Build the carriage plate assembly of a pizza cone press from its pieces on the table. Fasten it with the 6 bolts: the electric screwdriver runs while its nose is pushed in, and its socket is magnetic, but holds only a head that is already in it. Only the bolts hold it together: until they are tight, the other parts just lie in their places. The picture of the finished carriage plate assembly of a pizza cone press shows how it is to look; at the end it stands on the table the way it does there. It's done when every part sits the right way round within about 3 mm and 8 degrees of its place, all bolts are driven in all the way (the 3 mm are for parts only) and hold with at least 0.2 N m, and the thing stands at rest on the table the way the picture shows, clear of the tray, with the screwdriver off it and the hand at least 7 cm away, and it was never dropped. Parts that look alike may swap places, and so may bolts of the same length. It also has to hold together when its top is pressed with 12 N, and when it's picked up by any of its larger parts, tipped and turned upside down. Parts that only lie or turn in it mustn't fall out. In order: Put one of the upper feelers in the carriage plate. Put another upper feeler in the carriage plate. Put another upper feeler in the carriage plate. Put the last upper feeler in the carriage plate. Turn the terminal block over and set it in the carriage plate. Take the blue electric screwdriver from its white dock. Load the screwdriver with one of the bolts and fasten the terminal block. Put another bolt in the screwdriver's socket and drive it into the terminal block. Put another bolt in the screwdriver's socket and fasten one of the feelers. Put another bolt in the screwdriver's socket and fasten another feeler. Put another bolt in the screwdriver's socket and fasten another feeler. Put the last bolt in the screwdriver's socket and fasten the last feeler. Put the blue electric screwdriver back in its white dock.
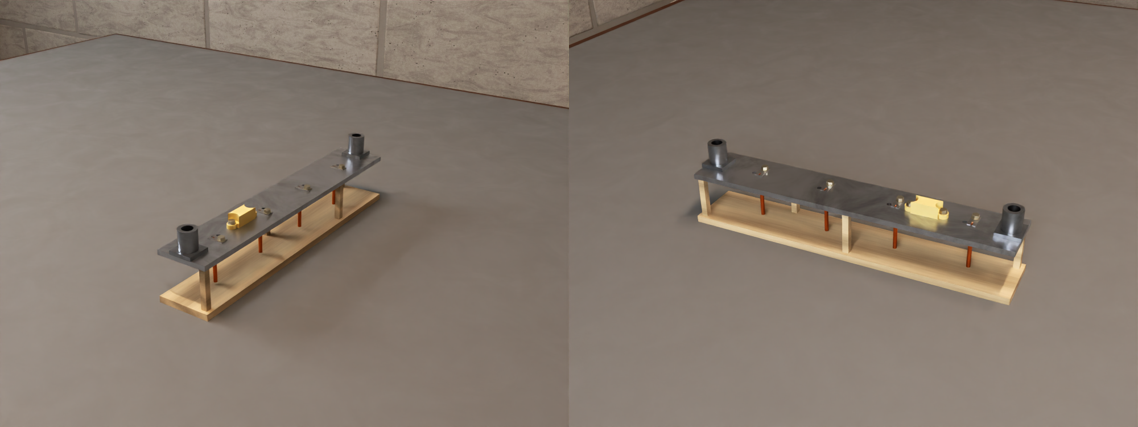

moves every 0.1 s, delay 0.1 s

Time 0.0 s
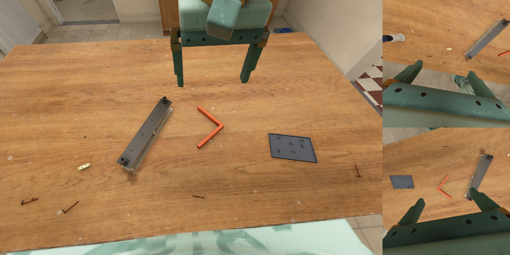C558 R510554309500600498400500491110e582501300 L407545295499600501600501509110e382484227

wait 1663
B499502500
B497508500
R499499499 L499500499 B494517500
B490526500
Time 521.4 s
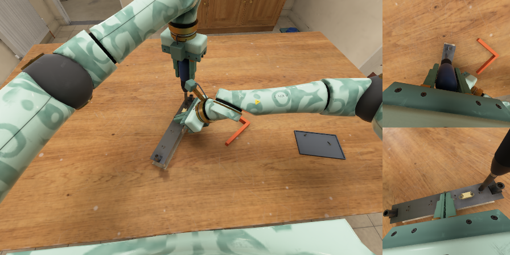C558 R487616330434569531542499591002e592559302 L496586350500600501591501459036e445548301

R501503500
hold
R501503500499500500500
hold
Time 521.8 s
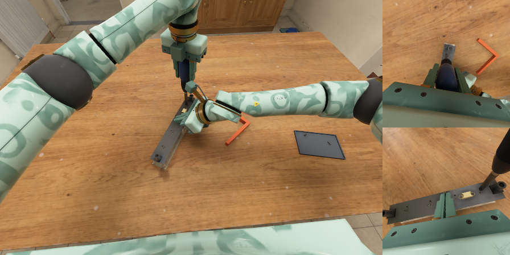C558 R487617330434568532542499591002e592560302 L496586350500600502591501459036e445548301

hold
hold
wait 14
L500503500
L500502500
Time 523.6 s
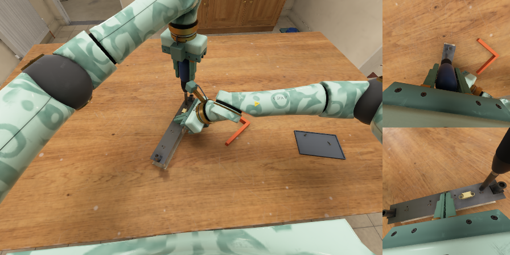C558 R487617330433568531542499591002e592560302 L496586349500600502591501459036e445548301

L500500500
L500497500
L500494500
L500491499
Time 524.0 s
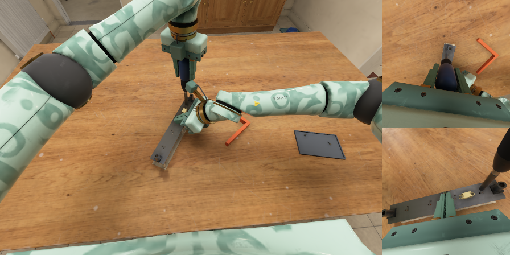C558 R487617330433568531542499591002e592560302 L496585349500600501591501459036e445548301

R501501500 L499486498500500499500
R501498499 L498484496499500498500
R504492499500500501500 L496480491497500495500
R509485500502500503500 L494472485495500490500
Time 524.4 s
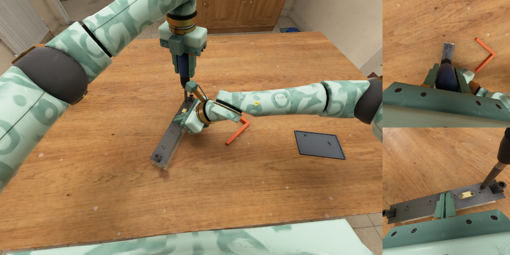C558 R487616330434568531542499591002e592559301 L496581349501600501591499459036e443545301

R515480500504500507500 L491468479494500486500
R522478500505500510500 L489467476492500484500
R525480500505500512500 L491473478492500485500
R525482500505500512500 L495483483494500488500
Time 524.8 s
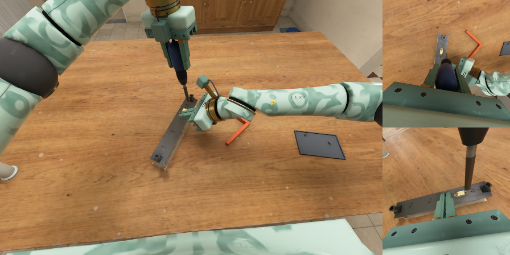C558 R493609330428561534542499591002e601559297 L492569341519598493589480460036e431542301

R520486499504500509500 L499494489496500492500
R513490500503500506500 L501499495
R507494500502500504500 L501501498
hold
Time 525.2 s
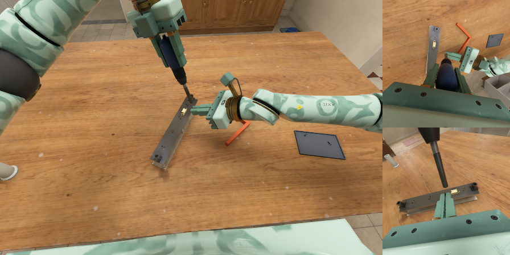C558 R501603330421549537542499591002e612559288 L491565336531594487586466461036e424543300

R501499499 L500500499500500499500
hold
hold
hold
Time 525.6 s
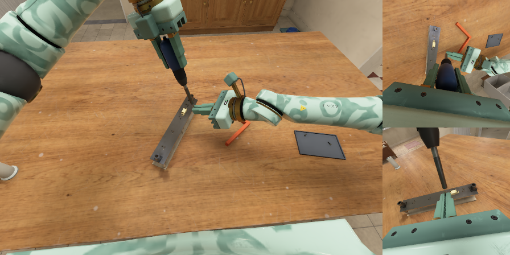C558 R502602330420547538542499591002e613559287 L491565336532594487586466461036e424544300

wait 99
R500499500
R499498500
R499496501
R499496502
R499496502
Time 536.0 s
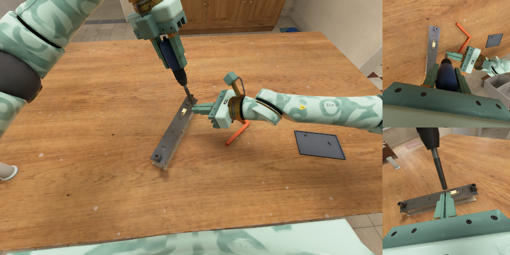C558 R502602331420547538542499591002e613559287 L491565336532594487586466461036e424544300

R499497501
R499497500
R499497500
R499496500 L500498499500501500500
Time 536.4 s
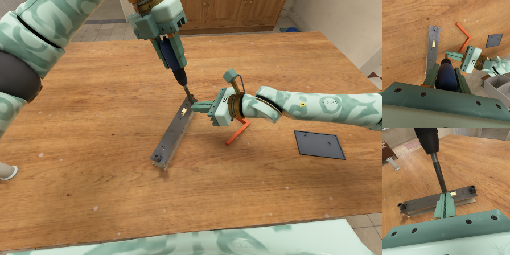C558 R501601331420547538542499591002e612558288 L491565336532594487586466461036e424544300

L500499499501506499500e503505501
L500500498503510498500
L501500498504512498500
L500499498503511498500
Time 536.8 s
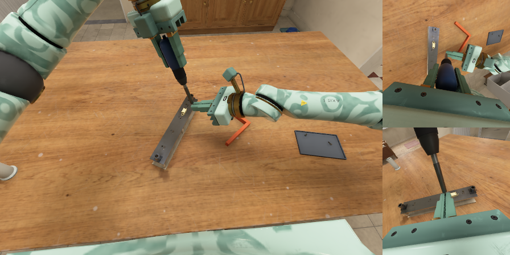C558 R501600331420548538542499591002e612558288 L491565336532594487582466454036e425545300

L500499498501504499500
L500499499499498500500
L500499499498497501500
hold
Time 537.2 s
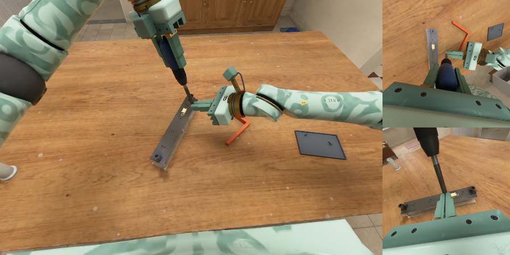C558 R501599331420547538542499591001e612558288 L491565336532594488578466448036e425545300

hold
hold
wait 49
R500500499500500500514
R500500499500500500509
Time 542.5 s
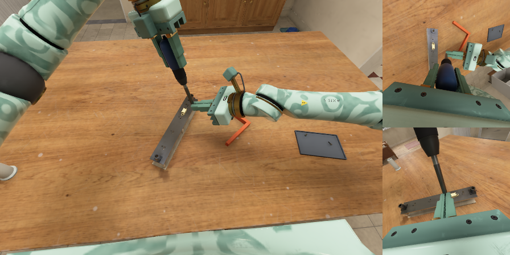C558 R501599331420547538542499591002e612558288 L491565336532594487579466449036e425545300

hold
hold
R501499499
R504498498 L499497500501500501500
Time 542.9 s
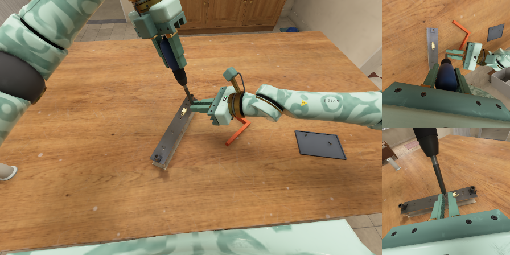C558 R501599331420547538542499591011e612558288 L491565336532594487579466449036e425545300

R509498496 L498499499502500504500
R519499494498501499500 L497506498504500508500
R529502493495502497500 L498515497506500513500
R540504492491504495500e522472483 L499525496507500516500
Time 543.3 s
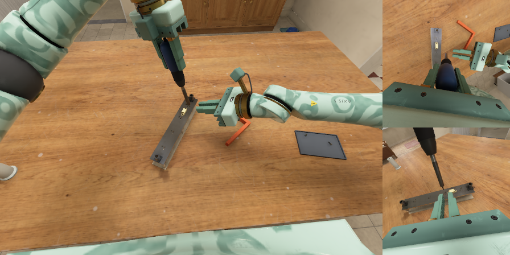C558 R507599330421549537543501590011e615556286 L490567335524597491581475448036e426544300

R547507492488505494500 L499529496508500517500
R552509492486507492500 L498526497506500513500e508509500
R554512493485508491500 L499517498504500508500
R555512493485508491500 L499510499
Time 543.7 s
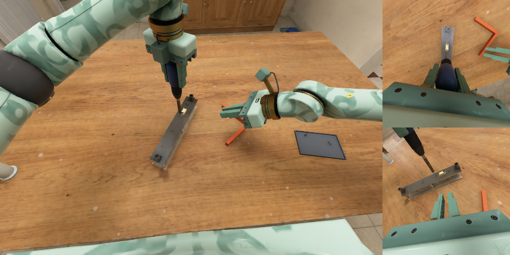C558 R527603327429562535551511585011e625545277 L490579334502600500584498446036e428546300

R555511493485508491500 L499505500
R555510493486509490500
R555510493486510490500
R555511493486510490500
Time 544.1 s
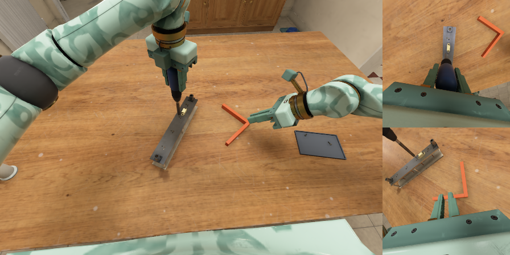C558 R550607324442577529564520574011e632540265 L489581335501600501584500446036e429548300

R556511494487510489500 L500498499500500501500
R556510494488510489500
R557509494488511489500
R557509494488512488500
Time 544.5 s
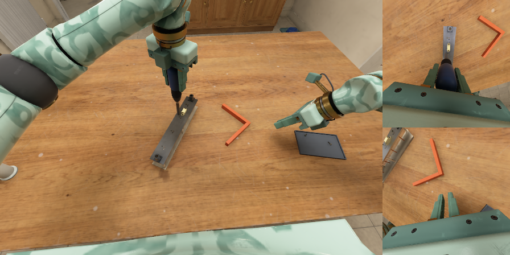C558 R573612321458588521577523560011e635539255 L489581334500600501584501446036e429548300

R557510493489512488500
R557510494490512488500
R557510494490512487500
R557510493491513487500
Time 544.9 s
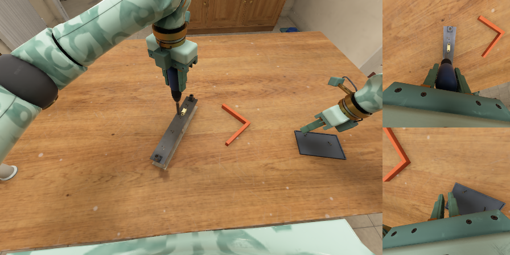C558 R597616319475596513589517542011e637539250 L489581334500600501584501446036e429548300

R554510493492512487500
R546511494493511488500
R535513495494510489500
R522515497496507492500
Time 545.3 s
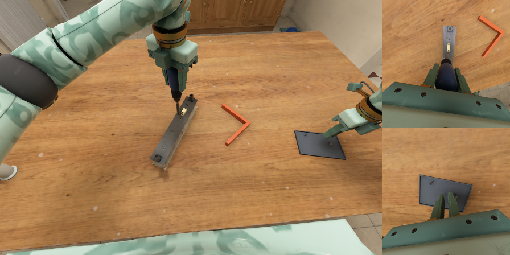C558 R617621316493600504597506525011e637540249 L489581334500600501584501446036e429548300

R512514498498504495500
R505510499499502497500
R501506500
hold
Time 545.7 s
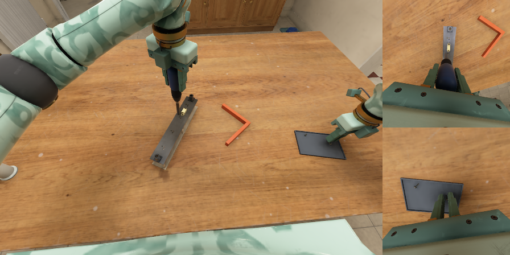C558 R622626316500600501598500520011e636540252 L489581334500600501584501446036e429548300

hold
R500499499
hold
hold
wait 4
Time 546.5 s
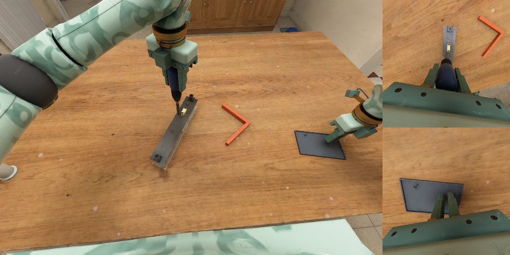C558 R622626316500600501598500520011e636540252 L489581334500600501584501446036e429548300

hold
hold
hold
hold
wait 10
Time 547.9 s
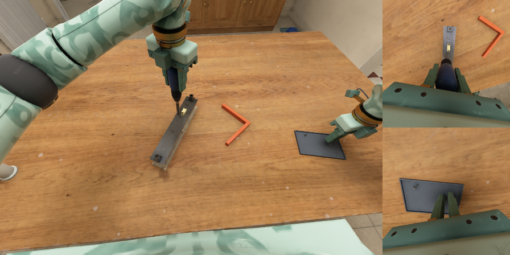C558 R622626316500600501598500520011e636540252 L489581334500600501584501446036e429548300

hold
hold
hold
hold
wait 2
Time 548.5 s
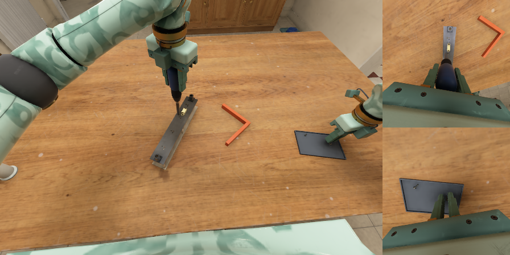C558 R622626316500600501598500520011e636540252 L489581334500600501584501446036e429548300

hold
hold
hold
hold
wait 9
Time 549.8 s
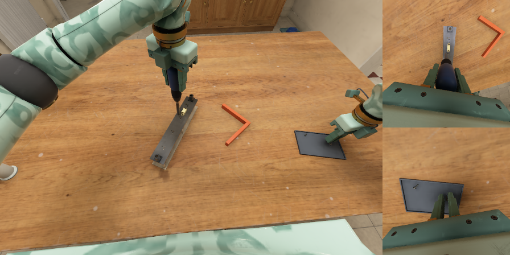C558 R622626316500600501598500520011e636540252 L489581334500600501584501446036e429548300

hold
hold
hold
hold
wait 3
